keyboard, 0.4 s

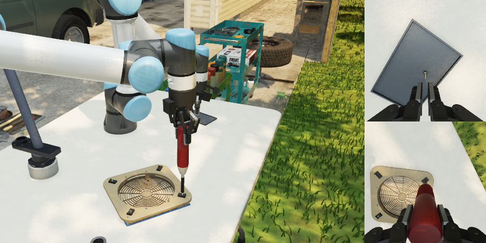R 7 481 900, 3 100 3, 57 0 -82, 35. L 77 676 1515, -2 100 1, -10 0 -100, 7. Camera 732, 0 44 90, 100 -1 0

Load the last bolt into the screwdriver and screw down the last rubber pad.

R> f1 x9 L> f5 q1
